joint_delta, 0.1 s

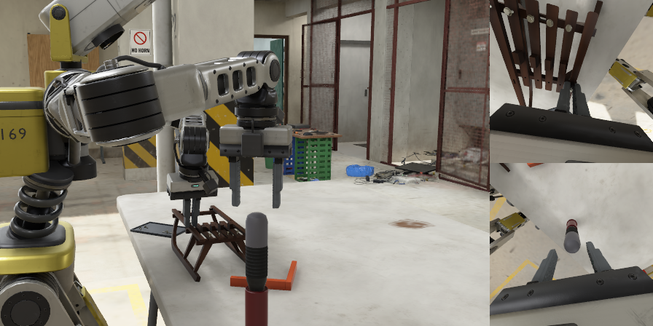R joints 131 86 -119 127 -81 98 -19, 312 -345 249, 0 0 -100, 87 -50 0, 56. L joints 81 16 -100 117 -101 99 14, 294 61 107, 0 27 -96, -100 -2 -1, 7. Torso joints 403. Base. Camera 22 -1134 447, 32 93 -16, 95 -32 0

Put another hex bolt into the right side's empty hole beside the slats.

L500500500500500500500504
